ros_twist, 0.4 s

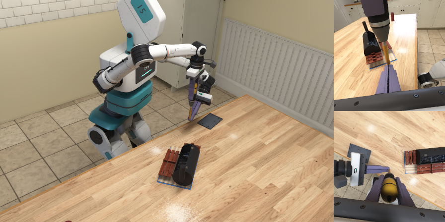R 433 0 278, 0 0 -100, 0 -100 0, 36. L 431 15 121, 0 -83 -56, -100 0 0, 2. Base. Camera 935 -1310 1094, -37 75 -55, 88 48 6

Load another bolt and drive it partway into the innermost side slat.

right_twist: {linear: {x: 0.000, y: 0.003, z: 0.000}, angular: {x: 0.00, y: 0.00, z: 0.00}}
right_gripper: {position: 0.026}
left_twist: {linear: {x: 0.000, y: -0.008, z: -0.010}, angular: {x: -0.52, y: 0.01, z: 0.00}}
left_gripper: {position: 0.000}
cmd_vel: {linear: {x: 0.000, y: 0.000}, angular: {z: 0.000}}
